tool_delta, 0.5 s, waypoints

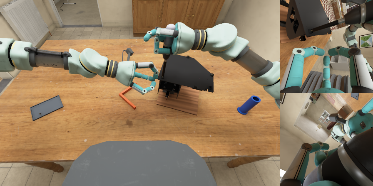R 16 215 402, -100 1 7, -7 16 -98, 2, tips 0 0 136, -4 -3 82, 14 -16 80. L 59 351 349, 94 34 1, 33 -93 15, 12, tips 0 14 133, 12 -7 133, -13 -7 133. Base. Camera 598, 0 77 63, 100 0 0

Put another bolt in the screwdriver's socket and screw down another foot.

R483495499500500500502t500500500i513521440m465518441 L499500500500500500499t500500500i500500500m500500500 B500500500
